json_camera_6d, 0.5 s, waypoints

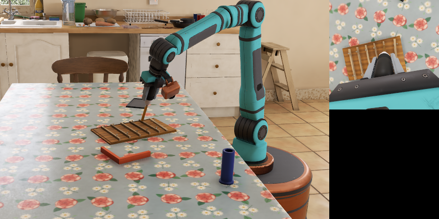R -64 -54 1824, -26 77 59, 83 -14 54, 36. Base. Camera 1395, 3 -95 -30
{"arm": {"position": [-0.064, -0.054, 1.824], "rotation": [-0.499, -0.627, 0.598, 0.827, -0.139, 0.545], "gripper": 0.036}, "base": [0.000, 0.000, 0.000]}

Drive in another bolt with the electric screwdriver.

{"arm": {"position": [-0.063, -0.059, 1.817], "rotation": [-0.497, -0.645, 0.580, 0.827, -0.149, 0.542], "gripper": 0.026}, "base": [0.000, 0.000, 0.000]}
